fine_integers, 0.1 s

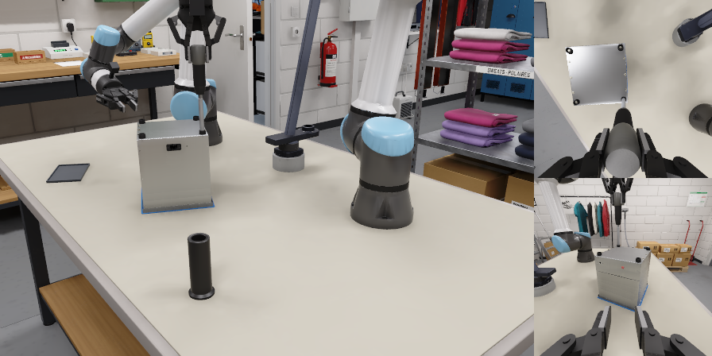R 381 -307 957, 0 96 -28, 100 0 1, 30. L 359 93 1146, 1 1 -100, -88 47 -1, 34. Camera 964 1124 1275, -58 -74 -35, -79 62 0
38096,-30657,95674,-14130,-14205,-10663,2997,35922,9298,114581,-16091,26818,-19,3374

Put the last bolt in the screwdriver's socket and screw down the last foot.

38099,-30652,95677,-14128,-14200,-10673,2998,35917,9300,114185,-16042,26823,-69,2424
